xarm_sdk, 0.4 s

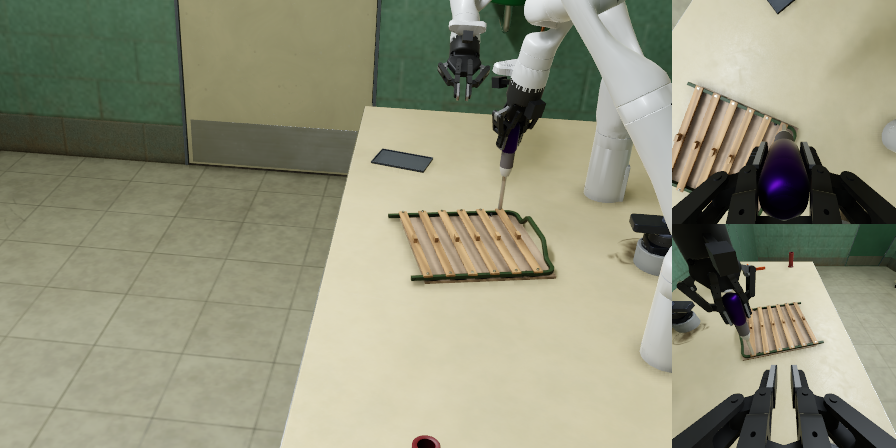R 437 -338 249, 0 83 -56, 100 0 0, 15. L 329 -166 203, 13 -17 -98, -80 -60 0, 36. Camera 543 1535 884, 9 -87 -48, -99 -12 3
right.set_servo_cartesian([436.6, -337.7, 248.8, 179.9, -56.2, 90.2])
right.set_gripper_position(149)
left.set_servo_cartesian([329.4, -165.6, 203.3, 180.0, -12.1, -52.9])
left.set_gripper_position(361)

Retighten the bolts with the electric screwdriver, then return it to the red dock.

right.set_servo_cartesian([436.6, -337.8, 248.8, 179.9, -56.2, 90.2])
left.set_servo_cartesian([328.9, -165.1, 198.8, 179.9, -12.1, -53.0])
left.set_gripper_position(0)
